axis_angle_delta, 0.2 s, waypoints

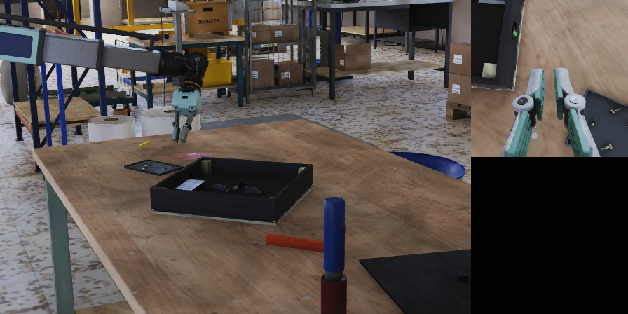R 667 -280 113, -41 -54 -73, -80 60 0, 10. Base. Camera 25 -2271 583, 36 90 -25, 92 -38 -2

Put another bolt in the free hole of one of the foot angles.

position: -0.2 1.5 -0.2; rotation: -0.25 0.16 0.95 13.1
base: 0.0 0.0 0.0
